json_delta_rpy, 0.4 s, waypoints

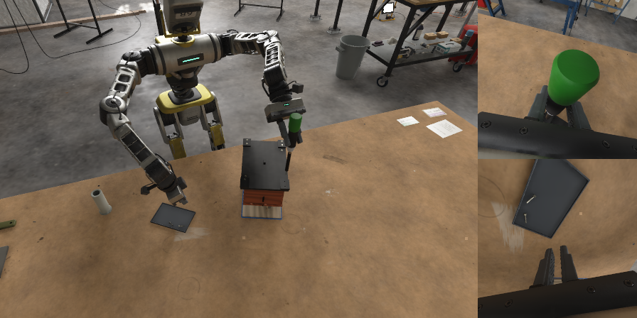R 567 -247 98, -8 30 -95, -99 4 9, 12. L 742 76 387, 78 -14 -61, -17 -98 0, 29. Base. Camera 1238 -380 960, -62 34 -71, 48 88 0

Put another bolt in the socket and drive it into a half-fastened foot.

{"right": {"position": {"x": 12.1, "y": -40.7, "z": -10.0}, "rotation": {"roll": -12.4, "pitch": 0.8, "yaw": -29.9}}, "left": {"position": {"x": 0.1, "y": 0.1, "z": 0.9}, "rotation": {"roll": -0.2, "pitch": 0.3, "yaw": 0.4}, "grip": 0.00}}
